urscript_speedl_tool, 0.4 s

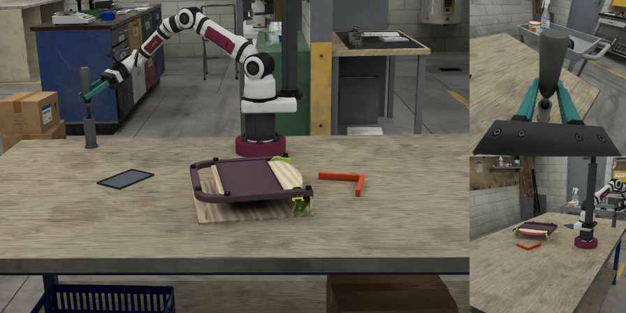R -533 448 2220, -71 41 -57, -63 0 78, 34. Camera 635, -1 29 96, 100 3 0

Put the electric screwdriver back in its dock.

speedl(in_tool([-0.087, 0.003, 0.039, 0.00, 0.00, 0.00]), a=5)
rq_move(255)
